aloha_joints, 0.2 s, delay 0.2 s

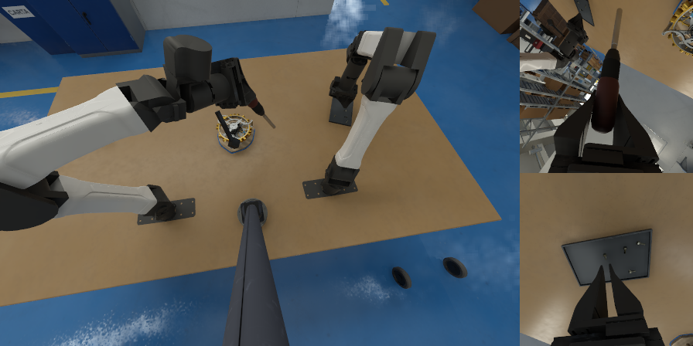R joints -20 26 92 62 90 -86, 401 -469 38, 0 0 -100, -92 39 0, 11. L joints 58 -18 114 17 102 33, 279 -34 257, 65 -66 -39, 50 75 -43, 34. Camera -103 -9 621, 38 -6 -92, -15 -99 0
[1.020, -0.313, 1.995, 0.296, 1.781, 0.579, 0.46, -0.342, 0.450, 1.603, 1.085, 1.573, -1.509, 0.14]

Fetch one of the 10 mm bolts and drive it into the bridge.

[1.020, -0.313, 1.995, 0.296, 1.781, 0.579, 0.33, -0.343, 0.481, 1.640, 1.024, 1.578, -1.506, 0.14]
